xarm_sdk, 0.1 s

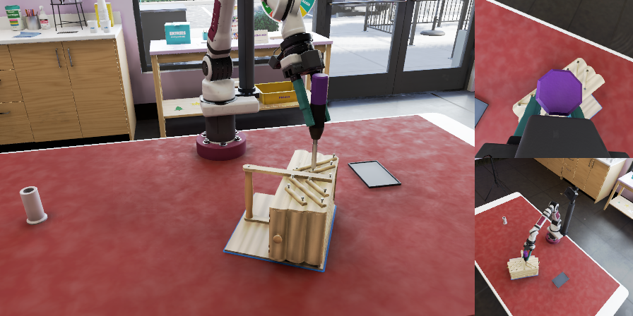R 480 145 278, 46 16 -87, 33 -94 0, 31. Camera 1202 -152 570, -88 15 -45, 18 98 -2
arm.set_servo_cartesian([479.6, 144.5, 278.0, -179.8, -29.4, 19.2])
arm.set_gripper_position(334)

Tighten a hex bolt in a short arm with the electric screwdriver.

arm.set_servo_cartesian([478.5, 144.6, 277.3, -179.8, -29.4, 19.2])
arm.set_gripper_position(0)
